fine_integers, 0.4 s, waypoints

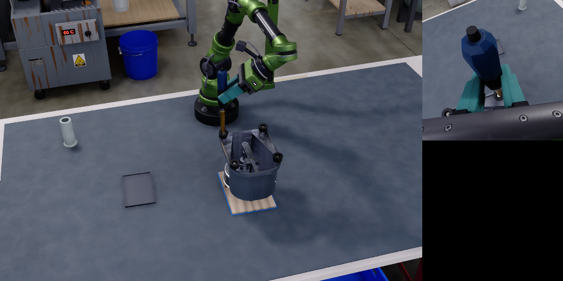R 380 -76 342, -20 -75 -63, -97 26 0, 28. Camera 1641 -423 1209, -76 19 -62, 25 97 -2
38023,-7569,34184,14361,-18652,6765,2752

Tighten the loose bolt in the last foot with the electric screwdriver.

37960,-7560,33965,14346,-18632,6767,29
